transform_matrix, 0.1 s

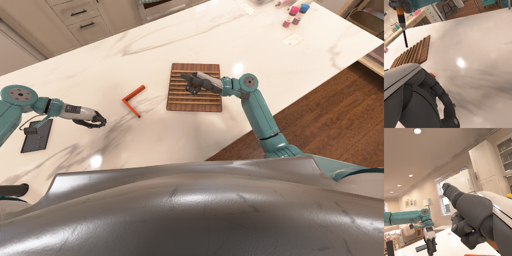R 388 10 195, -49 82 -30, 64 57 52, 0, tips 65 95 79, 22 38 60, 5 36 56. L 377 376 38, -10 -6 -99, -17 98 -4, 0, tips 18 -39 106, 19 -51 108, 7 -45 63. Base. Head -4 68. Camera 136 -4 549, 37 -3 -93, -7 -100 0
right matrix: -0.595 0.637 -0.491 0.388 -0.060 0.573 0.817 0.010 0.802 0.516 -0.303 0.195; gripper: 0.000; thumb: 0.065 0.095 0.079; index: 0.022 0.038 0.060; middle: 0.005 0.036 0.056
left matrix: -0.980 -0.169 -0.103 0.377 -0.164 0.985 -0.062 0.376 0.112 -0.044 -0.993 0.038; gripper: 0.000; thumb: 0.018 -0.039 0.106; index: 0.019 -0.051 0.108; middle: 0.007 -0.045 0.063
base: 0.000 0.000 0.000
head: -0.068 1.186

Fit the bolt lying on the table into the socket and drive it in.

right matrix: -0.695 0.502 -0.515 0.350 -0.059 0.674 0.737 0.046 0.717 0.542 -0.439 0.175; thumb: 0.063 0.096 0.079; index: 0.023 0.040 0.059; middle: 0.005 0.039 0.055
left matrix: -0.975 -0.179 -0.128 0.391 -0.172 0.983 -0.066 0.353 0.138 -0.042 -0.990 0.040; thumb: 0.018 -0.044 0.103; index: 0.020 -0.046 0.104; middle: 0.007 -0.044 0.064
